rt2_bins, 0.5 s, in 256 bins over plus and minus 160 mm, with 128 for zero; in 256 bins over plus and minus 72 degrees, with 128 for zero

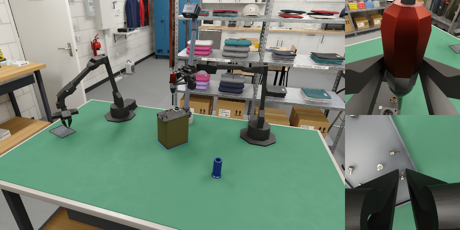R 346 -680 791, 0 0 -100, -76 65 0, 8. L 213 -26 1104, 78 -54 -32, -57 -82 1, 33. Camera 1341 318 1507, -85 -26 -45, -29 96 0

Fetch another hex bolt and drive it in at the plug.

0 128 128 128 128 128 128 224 130 131 121 128 128 128 167
